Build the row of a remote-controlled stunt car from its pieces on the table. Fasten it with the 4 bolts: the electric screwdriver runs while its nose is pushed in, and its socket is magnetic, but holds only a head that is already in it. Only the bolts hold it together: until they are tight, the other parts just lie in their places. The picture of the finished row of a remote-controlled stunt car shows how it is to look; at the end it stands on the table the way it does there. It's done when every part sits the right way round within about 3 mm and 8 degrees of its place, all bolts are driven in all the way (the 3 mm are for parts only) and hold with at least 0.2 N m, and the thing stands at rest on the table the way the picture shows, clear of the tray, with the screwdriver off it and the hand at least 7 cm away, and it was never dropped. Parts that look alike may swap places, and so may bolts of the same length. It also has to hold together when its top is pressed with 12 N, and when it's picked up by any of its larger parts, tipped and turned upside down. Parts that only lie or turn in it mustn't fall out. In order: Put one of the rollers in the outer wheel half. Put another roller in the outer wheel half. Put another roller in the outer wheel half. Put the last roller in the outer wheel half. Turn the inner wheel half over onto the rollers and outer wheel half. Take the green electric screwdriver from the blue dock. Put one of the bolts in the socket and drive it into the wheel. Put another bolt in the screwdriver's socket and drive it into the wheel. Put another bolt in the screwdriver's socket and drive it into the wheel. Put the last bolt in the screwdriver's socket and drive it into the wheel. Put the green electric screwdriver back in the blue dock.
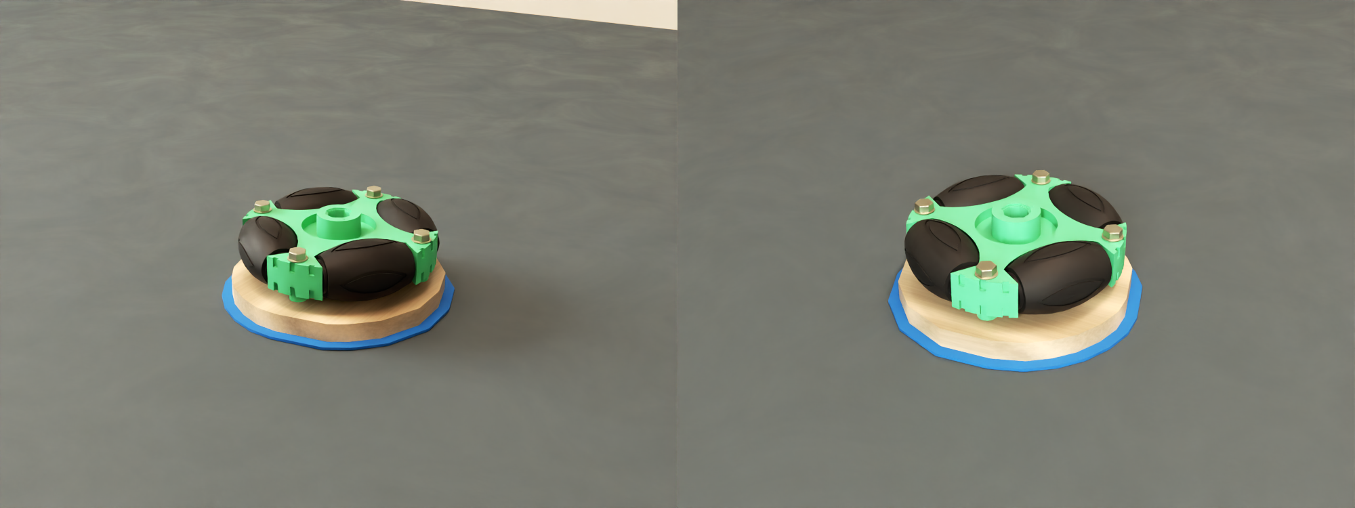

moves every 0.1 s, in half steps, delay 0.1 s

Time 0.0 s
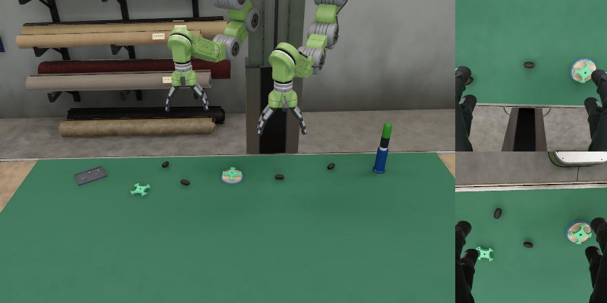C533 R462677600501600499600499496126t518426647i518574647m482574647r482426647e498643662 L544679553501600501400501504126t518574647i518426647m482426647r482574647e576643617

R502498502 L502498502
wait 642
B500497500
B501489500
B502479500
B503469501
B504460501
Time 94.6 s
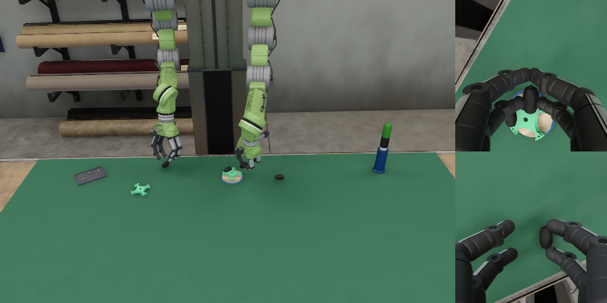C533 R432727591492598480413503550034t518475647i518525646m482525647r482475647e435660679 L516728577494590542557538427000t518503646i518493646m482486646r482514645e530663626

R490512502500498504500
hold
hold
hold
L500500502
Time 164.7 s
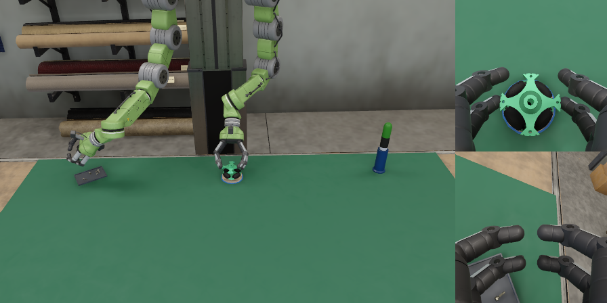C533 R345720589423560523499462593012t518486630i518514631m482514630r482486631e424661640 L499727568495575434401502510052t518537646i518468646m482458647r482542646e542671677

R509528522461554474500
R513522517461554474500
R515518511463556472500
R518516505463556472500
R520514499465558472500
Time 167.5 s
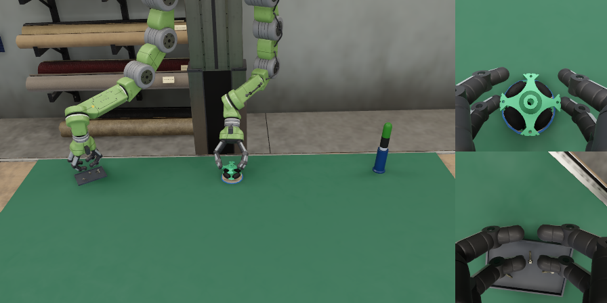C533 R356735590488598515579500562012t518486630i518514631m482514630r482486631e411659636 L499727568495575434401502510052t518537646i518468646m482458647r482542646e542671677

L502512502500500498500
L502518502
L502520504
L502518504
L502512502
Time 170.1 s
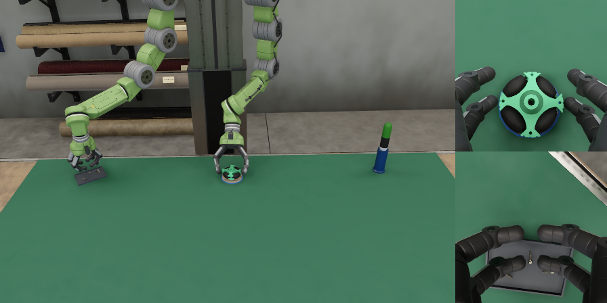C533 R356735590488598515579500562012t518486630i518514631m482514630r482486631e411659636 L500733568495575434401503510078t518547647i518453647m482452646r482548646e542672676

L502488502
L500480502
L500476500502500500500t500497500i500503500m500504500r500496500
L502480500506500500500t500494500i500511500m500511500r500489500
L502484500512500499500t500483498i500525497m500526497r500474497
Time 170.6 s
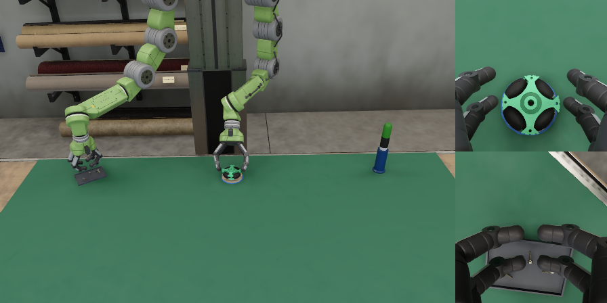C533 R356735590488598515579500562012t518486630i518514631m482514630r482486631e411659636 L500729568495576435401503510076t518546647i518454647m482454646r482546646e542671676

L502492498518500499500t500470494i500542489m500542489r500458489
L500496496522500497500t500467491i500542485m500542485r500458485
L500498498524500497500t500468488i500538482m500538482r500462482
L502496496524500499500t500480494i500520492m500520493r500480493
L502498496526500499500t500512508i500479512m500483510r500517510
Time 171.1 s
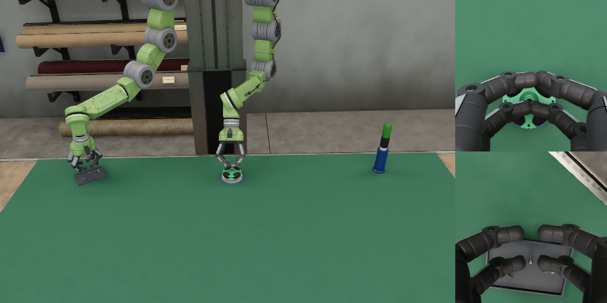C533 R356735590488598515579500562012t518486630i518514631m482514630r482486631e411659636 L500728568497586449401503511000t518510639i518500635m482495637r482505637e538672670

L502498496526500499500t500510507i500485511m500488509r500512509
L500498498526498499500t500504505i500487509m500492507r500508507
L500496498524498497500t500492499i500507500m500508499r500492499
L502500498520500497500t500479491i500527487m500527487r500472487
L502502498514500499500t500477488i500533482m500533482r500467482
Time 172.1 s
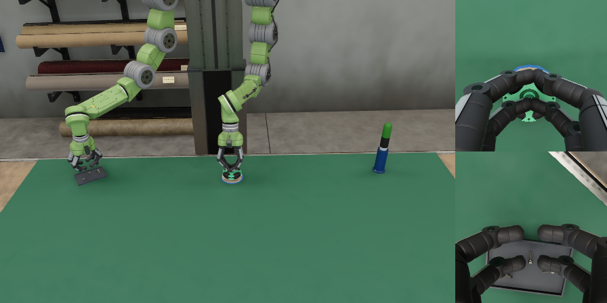C533 R356735590488598515579500562012t518486630i518514631m482514630r482486631e411659636 L500729567499597475401502511000t518507643i518497642m482495643r482505643e531670655

L502502500t500479487i500529480r500469479
L504504502t500479488i500528481m500530481r500470480
L504504504t500480489i500527482m500529482r500471481
L504504504t500481489i500526483m500528482r500472482
L502504502t500481490i500525484m500527483r500473483
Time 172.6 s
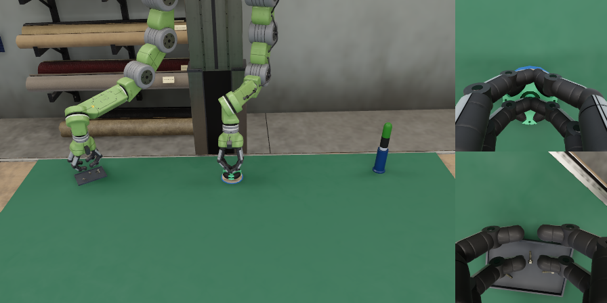C533 R356735590488598515579500562012t518486630i518514631m482514630r482486631e411659636 L500730567499597474401502511000t518507644i518497643m482495643r482505643e531671655

L502506502t500482490i500524485m500526484r500474484
Lt500483491i500523487m500524486r500476486
L502498502t500490496i500513494m500515493r500486493
L500492504t500503500i500494502m500497501r500503501
L500484504t500511502i500483504m500486503r500514503
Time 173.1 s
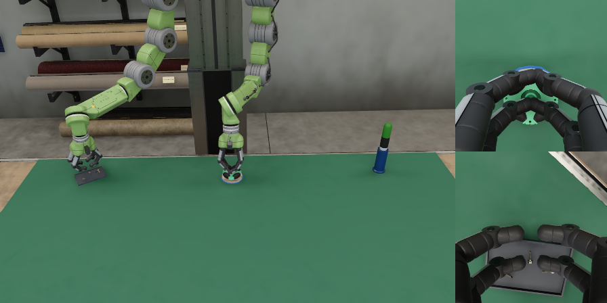C533 R356735590488598515579500562012t518486630i518514631m482514630r482486631e411659636 L500730567499597475401502511000t518507645i518500642m482496643r482504644e531671655

L500480504t500508502i500486504m500489503r500511503
L500484504t500510501i500485503m500487502r500513502
L502490502
L502494502t500504500
hold
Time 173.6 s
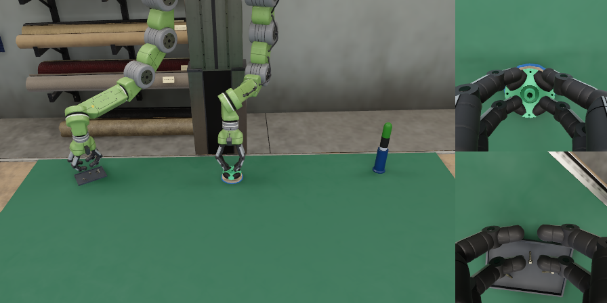C533 R356735590488598515579500562012t518486630i518514631m482514630r482486631e411659636 L500727567499597474401502511022t518519646i518481646m482481646r482519646e531670655

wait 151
L504498500t500503500i500497500m500497500r500503500
L516494499502498502500t500508500i500492500m500492500r500508500
L532486496506494502500t500503500i500497500m500497500r500503500
L554478493510488501500t500506500i500494500m500494500r500506500
L576472488512484501500t500509500i500491500m500490500r500509500
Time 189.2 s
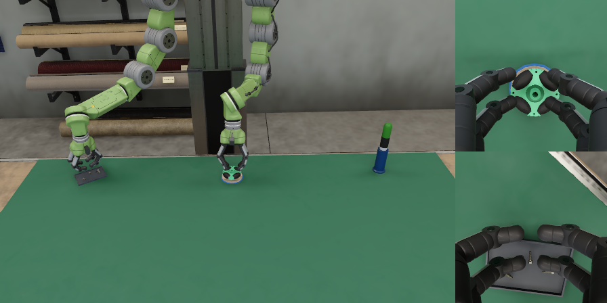C533 R356735590488598515579500562012t518486630i518514631m482514630r482486631e411659636 L503725567499597476400501509034t518526647i518475646m482475646r482525647e531670654

L587466488514482501500i500490500r500510500
L594462489514480501500
L596462491512480499500
L596464491510482498500t500501500
L600468493510484496500
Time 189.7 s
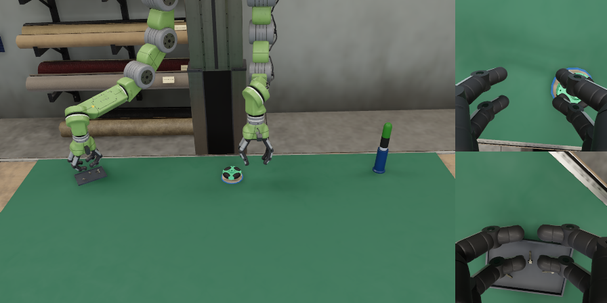C533 R356735590488598515579500562012t518486630i518514631m482514630r482486631e411659636 L525717564500599487400499492053t518534647i518466646m482466646r482534647e533668648

L602472495510484496500
L600474499508484494500
L598472499506486494500
L596470501504486494500
L598468503504486496500
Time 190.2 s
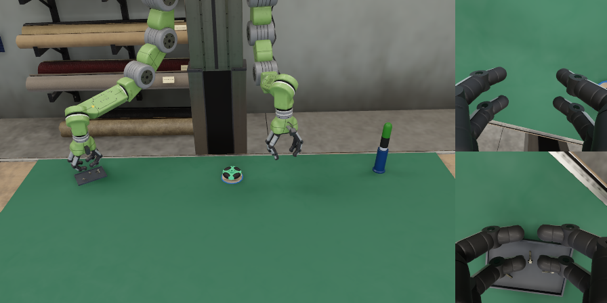C533 R356735590488598515579500562012t518486630i518514631m482514630r482486631e411659636 L551709563504600495402503478053t518535647i518465646m482465646r482535647e538664641

L598468505502486496500
L598468507502486498500
L597466511500486502500
L597462513500486502500
L595460513500488504500
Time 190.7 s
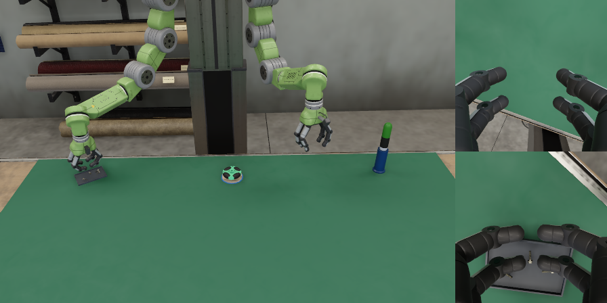C533 R356735590488598515579500562012t518486630i518514631m482514630r482486631e411659636 L577701564505600497406504466053t518535647i518465646m482465646r482535647e546659636

L593458513500488506500e545458478
Re498496496 L595460517500490504500e547446484
L599462519500494502500e549442486
Re500506498 L599468521502496502500
L599470517502496502500e555448481
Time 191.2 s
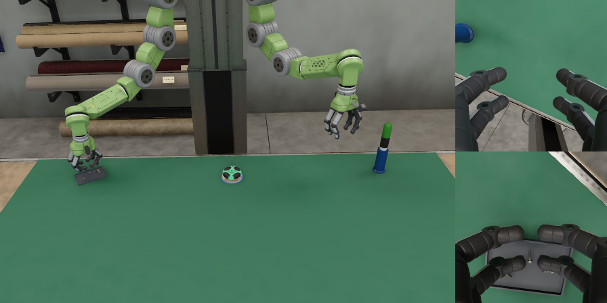C533 R356735590488598516579500562012t518486630i518514631m482514630r482486631e411657636 L603691568501600498410500457053t518535647i518465646m482465646r482535647e559647631

Re500506498 L595474519
L593470519502498498500e555454485
Re500510500 L593474519
L597470515502498498500
L579488516
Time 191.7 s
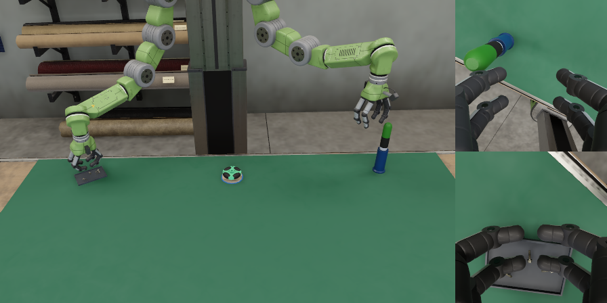C533 R356735590488598515579500562012t518486630i518514631m482514630r482486631e411658636 L629683573500600500411500455053t518535647i518465646m482465646r482535647e575635626

L561494511
L532506506
L512510503500500496500
hold
hold
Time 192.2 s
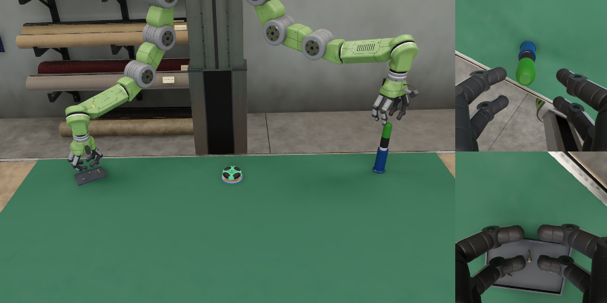C533 R356735590488598515579500562012t518486630i518514631m482514630r482486631e411658636 L643683575500600501411501454053t518535647i518465646m482465646r482535647e584630623

hold
L498498502500500500500
hold
hold
hold
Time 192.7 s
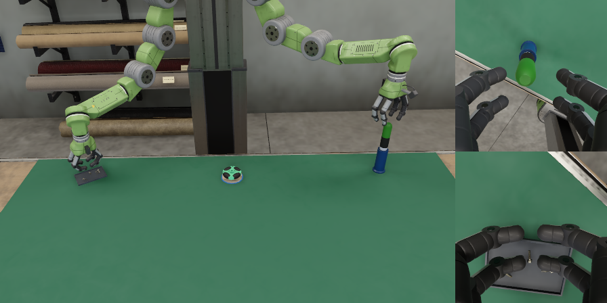C533 R356735590488598515579500562012t518486630i518514631m482514630r482486631e411658636 L643683575501600501411501454053t518535647i518465646m482465646r482535647e583630624

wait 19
L500500502
R500508500 L504510504
R502516496 L506524508t500497500i500503500m500503500r500497500
R502520496500502500500 L506542508t500496499i500506499m500506499r500494499
R500520498 L504558504t500487497i500518496m500518496r500482496
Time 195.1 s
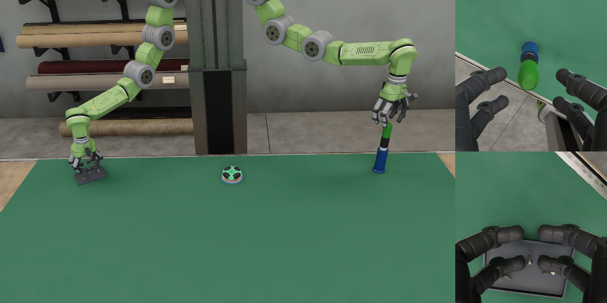C533 R357737589488598516579500562012t518486630i518514631m482514630r482486631e410658636 L644687575501600501411501454051t518534647i518466646m482466646r482534647e584631624

R500516500 L502566502t500478494i500531490m500531490r500469490
R498508502 L500566502t500478494i500530490m500530490r500470490
R498502502 L498566502t500509503i500488504m500488504r500512504
L498564502t500518505i500475508m500475508r500524507
L494572504t500521505i500471508m500469508r500528508
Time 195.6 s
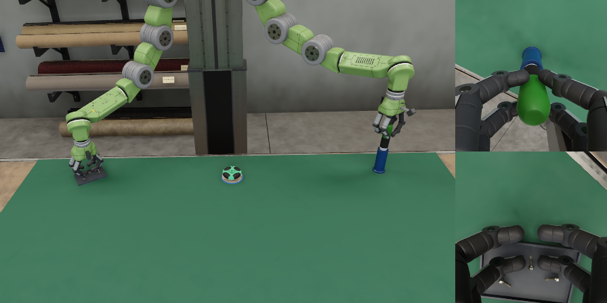C533 R356740589488598515579500561012t518486630i518514631m482514630r482486631e410658634 L644703576501600501411501454019t518520644i518485643m482486643r482515643e585635623

L504540498t500507501i500487502m500487502r500512502
L502524502t500501500i500498500m500498500r500502500
L498514504i500504499m500503499r500497499
Lt500498500
Lm500502500
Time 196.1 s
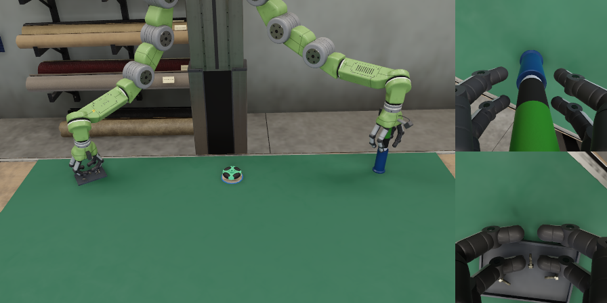C533 R357740589488598516579500561012t518486630i518514631m482514630r482486631e410658634 L645712575501600501411501454048t518532647i518467647m482468647r482532647e585637623

Lt500497500i500503500m500503500r500498500
Lt500495500i500505500m500505500r500496500
Lt500495500i500505500m500505500r500496500
Lt500495500i500505500m500505500r500496500
Lt500495500i500505500m500505500r500496500
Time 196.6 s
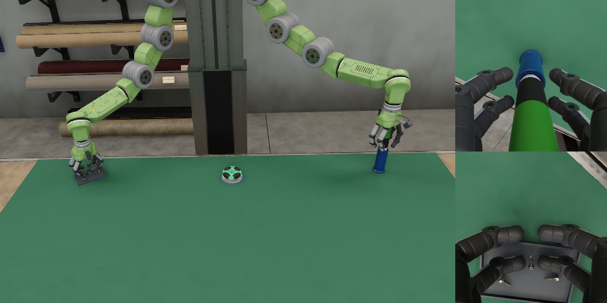C533 R356740589488598516579500561012t518486630i518514631m482514630r482486631e410658634 L645712575501600501411501454037t518526647i518473647m482473647r482528646e585637623

Lt500495500i500505500m500505500r500496500
Lt500495500i500505500m500505500r500496500
Lt500495500i500505500m500505500r500496500
Lt500495500i500505500m500505500r500496500
Lt500495500i500505500m500505500r500496500
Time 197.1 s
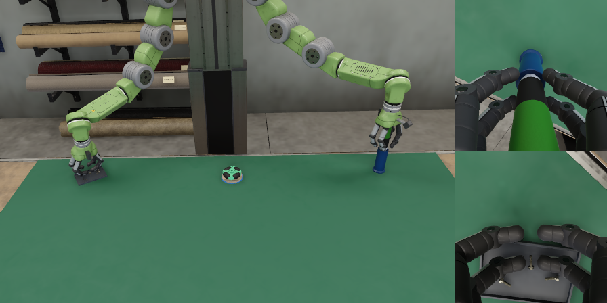C533 R356740589488598516579500561012t518486630i518514631m482514630r482486631e410658634 L645712575501600501411501454023t518519647i518480647m482480647r482523646e585637623

Lt500495500i500505500m500505500r500496500
Lt500495500i500505500m500505500r500496500
Lt500495500i500505500m500505500r500496500
Lt500495500i500505500m500505500r500496500
Lt500495500i500505500m500505500r500496500
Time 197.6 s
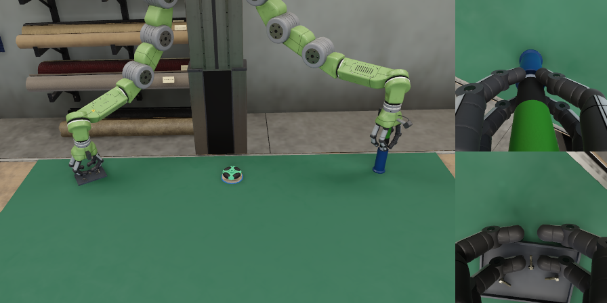C533 R356740589488598516579500561012t518486630i518514631m482514630r482486631e410658634 L645712575501600501411501454008t518511647i518487647m482486647r482517646e585637623

Lt500500499i500506500m500501500r500496501
Lt500501499i500500499r500496500
L498502504i500500499r500495500
Lr500494500
Lt500493497i500513495m500512495r500490496
Lt500480490i500531483m500530483r500473484
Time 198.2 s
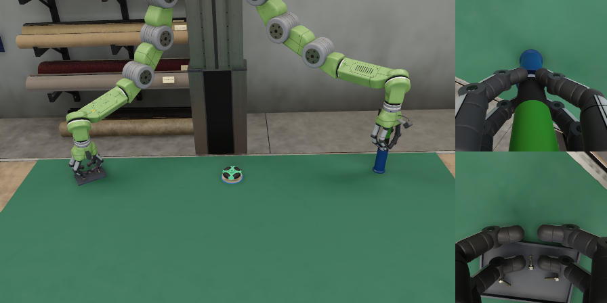C533 R356740589488598516579500561012t518486630i518514631m482514630r482486631e410658634 L645712575501600501411501454007t519512646i518488647m482487647r482512647e585637623

Lt500469481i500544468m500544468r500459469
R500500502 Lt500468478i500545464m500544465r500457465
R498502502 Lt499473481m500541467
R498504502 Lt498473481i500544464m500540467r500458466
hold
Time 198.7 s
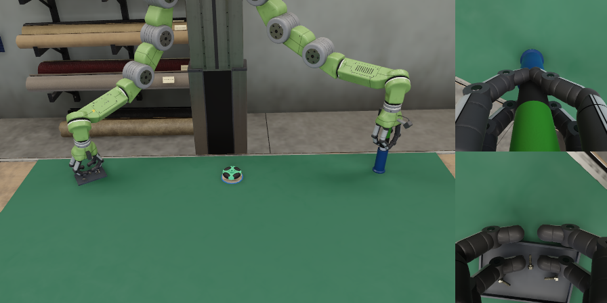C533 R357740589488598516579500561012t518486630i518514631m482514630r482486631e410658634 L645713576501600501411501454000t520504643i518493645m482496644r482507645e585638623

R500504502t500501500i500499500m500499500r500501500
Rt500503499i500496498m500496498r500504498
R500504502t500505498i500493497m500493497r500507497
Rt500505497i500492496m500492496r500508496
R498502500t500503498i500495498m500496498r500505498
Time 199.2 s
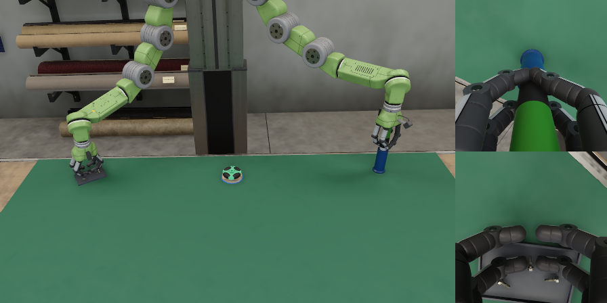C533 R357741589488598515579500561006t518489630i518511629m482511629r482489629e409658634 L645713576501600501411501454000t520504643i518494645m482496644r482507645e585638623

Rt500503499i500496499m500496499r500504499
Ri500497499
Rt500503500i500497499m500495499r500504499
R498502502i500496499r500505498
R498504502t500503499m500494498
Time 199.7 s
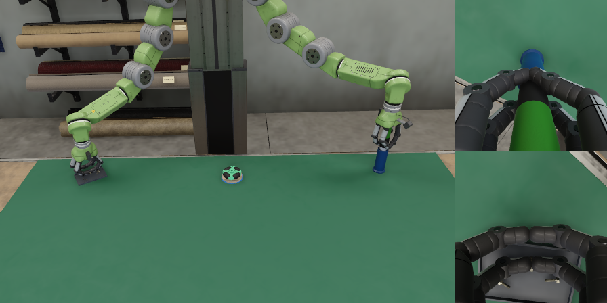C533 R356741589488598515579500561000t518493628i518506627m482507628r482493628e409658634 L645713576501600501411502454000t520504643i518494645m482496644r482507645e585638623

Rt500502500i500498500m500496499r500504499
Rt500503499i500497498m500495498r500505498
R498506502
Ri500496498
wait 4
Rm500494498
R498504502t500504497i500494496m500492496r500508496
R498498502t500505497i500493495m500491495r500509495
R498490502
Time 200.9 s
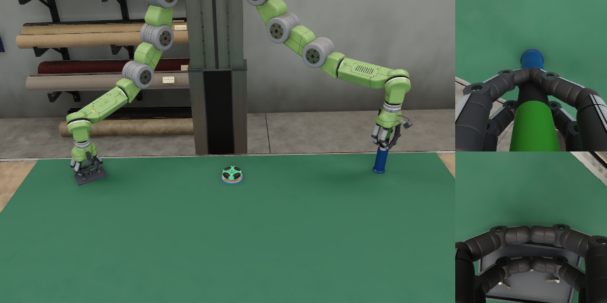C533 R356741589488598515579500561000t518494629i518506628m482507628r482493629e409658634 L645713576501600501411501454000t520504643i518494645m482496644r482507645e585637623

R498478502i500493496
R498472502
R498476500
R498484502
hold
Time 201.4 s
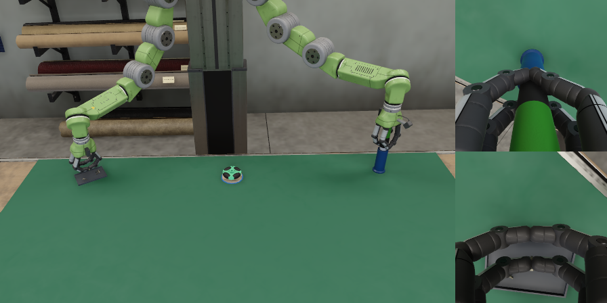C533 R356736589488598515579500561000t518494628i518506628m482507629r482493629e410658635 L645713576501600501411502454000t520504643i518494645m482496644r482507645e585638623

hold
hold
hold
R500500500
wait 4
R498500502
hold
hold
hold
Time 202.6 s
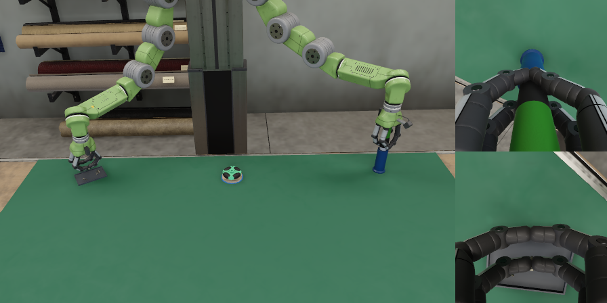C533 R356735589488598516579500561000t518494628i518506628m482507629r482493629e410658635 L645713576501600501411502454000t520504643i518494645m482496644r482507645e585638623

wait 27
L496498500
R502494500500498498500 L496492500
R510488498500492496500 L496482500
R530486493502480492500 L496458500
R549486488503466486500 L498434502
R569488481505452480500 L500416502
R583490476505442476500 L498408502m500538468
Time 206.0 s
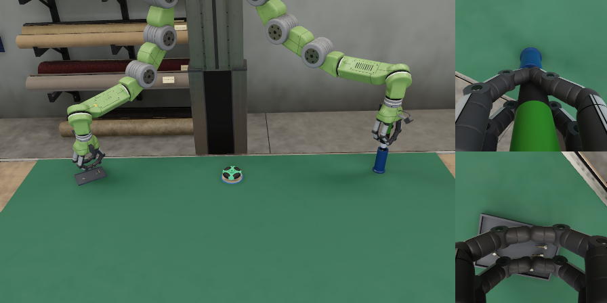C533 R362732587491598515569495572000t518494628i518506628m482507629r482493629e413658636 L644706575501600501411501454000t520504643i518494645m482497644r482507645e584637624

R587494472505438476500 L496406500
R587494472505438476500 L490412499
R587496470505438474500 L464436496
R589498470505438474500 L435462491498500502500
R589498472505438474500 L411484488
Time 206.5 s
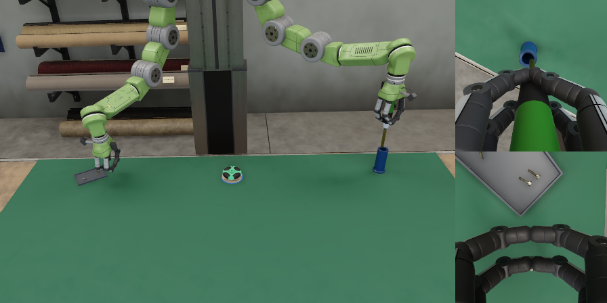C533 R385730581503598519518481597000t518494628i518506628m482507629r482493629e418657634 L641685575501600501411501454000t520504643i518494645m482497644r482507645e582632624

R591496473505438474500 L397492487498498500500
R589494474505438474500 L393500485e435520515
R587494472505438474500m500491495e516480457 L395506483
R587496472505438474500 L399508483500500500500
R587496474505440474500 L397514485500500500500
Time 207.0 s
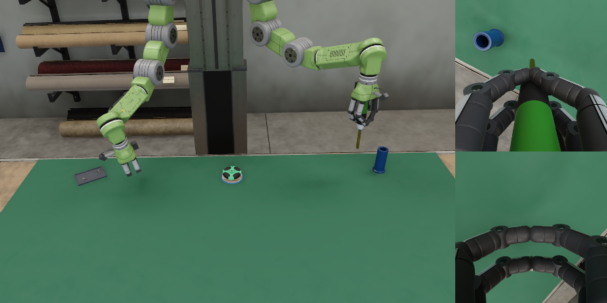C533 R407728573512595528457479588000t518494628i518506628m482507629r482493629e423652625 L616684571501600499411501454000t520504643i518494645m482497644r482507645e565639629

R581490478503446478500 L395510483500500496500
R572490488503456482500 L391514483502500494500
R550490498501470486500 L391512483504500492500
R526490505500486492500 L393512485506500492500
R510494507500496496500 L393510489505502490500
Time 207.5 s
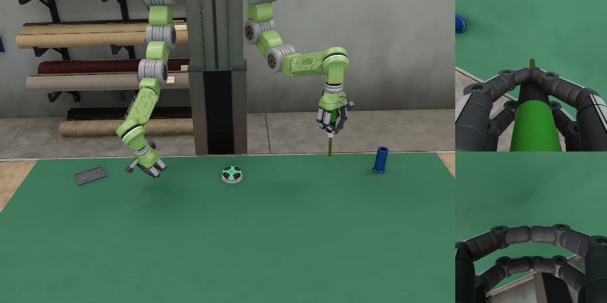C533 R426727568514591538421487559000t518494628i518506628m482507629r482493629e429648616 L588689566506600500412506454000t520504643i518494645m482497644r482507645e550646633

L393510491505502490500
L394510495505500490500
R498498502500500500500 L396510499504500492500
L398508505502502494500
L398506511500500498500
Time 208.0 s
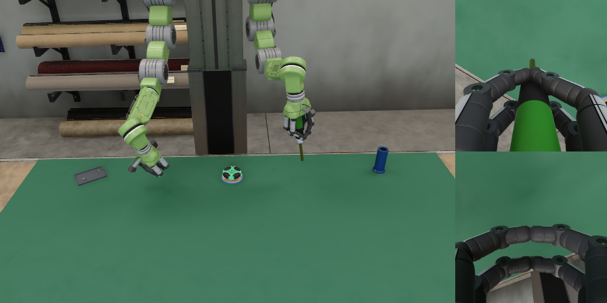C533 R427726568515591538419489558000t518494628i518506628m482507629r482493629e430648617 L560692564517598505412517455000t520504643i518494645m482497644r482507645e539649636

R500498504 L399506517496498500500
L399506523494500504500
L399506527492500506500
L399508531491498510500
L398508537489498513500
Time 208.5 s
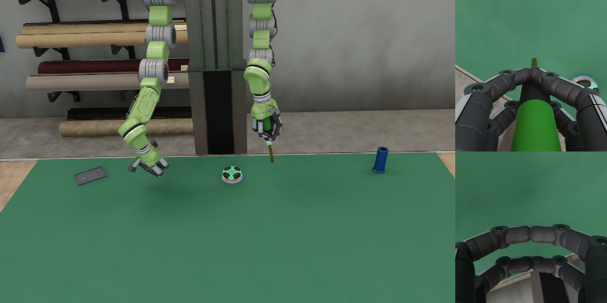C533 R427726568514591538419489558000t518494628i518506628m482507629r482493629e430648617 L532694568517599501413516454000t521503643i518495645m482498643r482507645e532652642

L400508539487498515500
L402506541485498517500
L404506541483498521500
L406508541481498523500
L406510539479496525500
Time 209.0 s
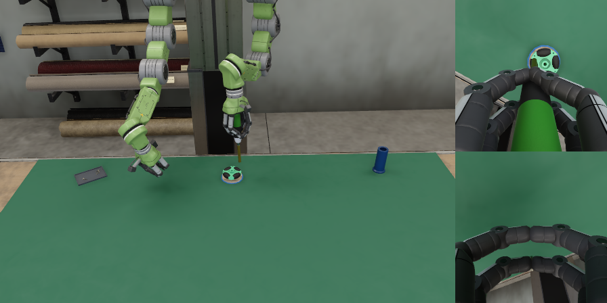C533 R427726568515591538419489558000t518494628i518506628m482507629r482493629e430648617 L505697577504599488413498452000t521503643i518495645m482498643r482507645e530659653

L404510539477496529500
L406510539476496533500
L406512539472496537500
L406514535468494540500
L406516535464492546500
